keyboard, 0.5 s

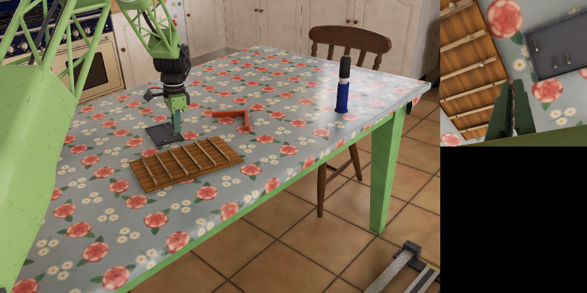R -183 579 1114, -6 100 -6, -34 3 94, 6. Base. Camera 633, -4 50 87, 100 7 0

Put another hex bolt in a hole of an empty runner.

> d23 f4 s31 k7 e2 j17 x6
